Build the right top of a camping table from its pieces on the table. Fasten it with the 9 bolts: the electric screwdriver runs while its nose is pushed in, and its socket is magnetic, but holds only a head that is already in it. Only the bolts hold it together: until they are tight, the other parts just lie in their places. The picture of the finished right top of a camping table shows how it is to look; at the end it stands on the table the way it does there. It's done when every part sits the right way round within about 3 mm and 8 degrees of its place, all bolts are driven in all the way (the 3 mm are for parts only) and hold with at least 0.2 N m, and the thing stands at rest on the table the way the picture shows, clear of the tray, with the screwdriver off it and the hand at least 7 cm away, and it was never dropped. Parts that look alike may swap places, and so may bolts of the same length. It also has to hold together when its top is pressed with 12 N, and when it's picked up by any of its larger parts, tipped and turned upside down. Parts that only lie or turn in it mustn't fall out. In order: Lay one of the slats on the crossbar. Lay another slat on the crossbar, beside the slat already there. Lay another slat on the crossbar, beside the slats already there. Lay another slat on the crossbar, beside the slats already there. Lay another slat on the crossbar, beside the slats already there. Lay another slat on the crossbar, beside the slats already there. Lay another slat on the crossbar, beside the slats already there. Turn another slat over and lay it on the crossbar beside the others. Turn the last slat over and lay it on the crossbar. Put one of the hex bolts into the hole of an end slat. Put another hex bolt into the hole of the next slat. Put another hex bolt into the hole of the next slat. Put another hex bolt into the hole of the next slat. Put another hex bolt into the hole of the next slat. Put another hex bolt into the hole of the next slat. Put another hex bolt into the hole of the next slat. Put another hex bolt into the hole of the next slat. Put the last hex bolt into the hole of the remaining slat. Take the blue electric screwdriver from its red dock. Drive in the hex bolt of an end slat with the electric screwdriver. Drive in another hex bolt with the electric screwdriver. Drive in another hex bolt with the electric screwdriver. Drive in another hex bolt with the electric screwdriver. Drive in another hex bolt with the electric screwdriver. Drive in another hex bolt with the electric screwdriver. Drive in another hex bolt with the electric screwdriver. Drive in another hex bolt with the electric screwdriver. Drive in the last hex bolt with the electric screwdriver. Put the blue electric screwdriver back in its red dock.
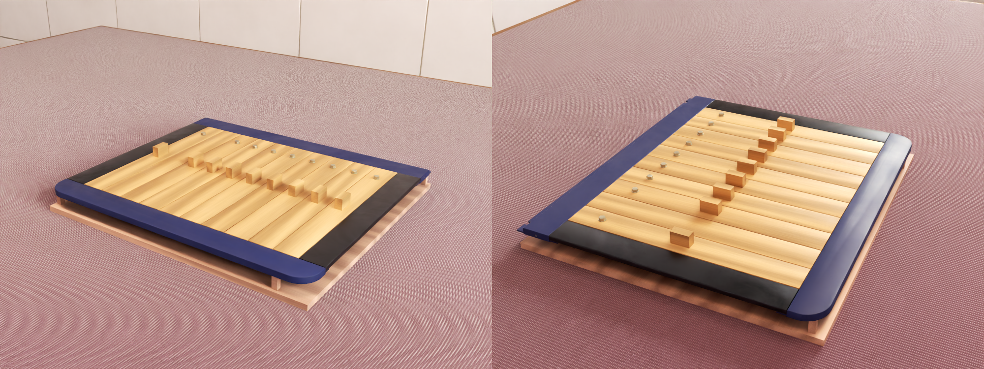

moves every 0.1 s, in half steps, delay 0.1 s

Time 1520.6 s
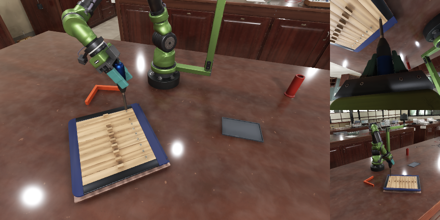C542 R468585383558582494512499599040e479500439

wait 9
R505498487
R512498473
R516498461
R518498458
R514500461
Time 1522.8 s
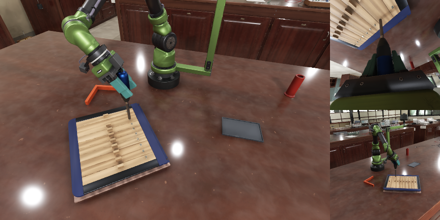C542 R473587371558582494512499599040e477502432

hold
R503502499
R505498498
R505496498
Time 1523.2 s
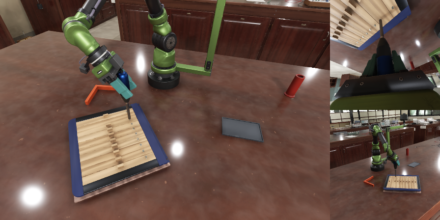C542 R473587372557582494512499599040e477502432

R503496499498500499500
hold
R500500500
R500502500
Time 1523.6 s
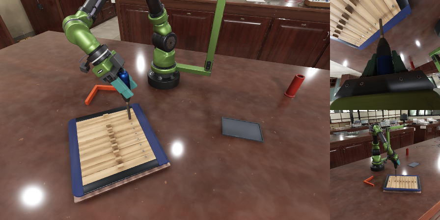C542 R474586371557582493512500599040e478502433

R500504500
R500504500
R500506500
R500508500
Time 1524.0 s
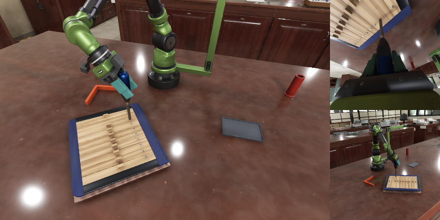C542 R473587371557582494512499599040e477502432

R500508500
R500508500
hold
hold
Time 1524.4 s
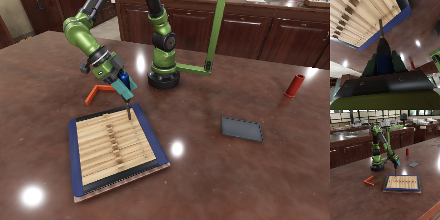C542 R473587371557582494512499599040e477502432

hold
R499508502
hold
hold
